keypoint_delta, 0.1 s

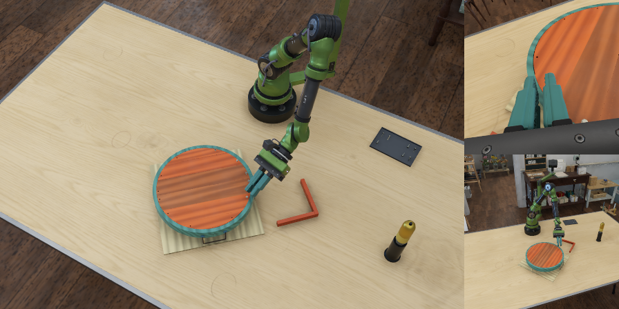R 51 1356 799, -62 44 -65, -72 0 69, 11. Camera 1468, 0 83 56, 100 1 0

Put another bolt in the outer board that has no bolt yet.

R536488504506517506506517506
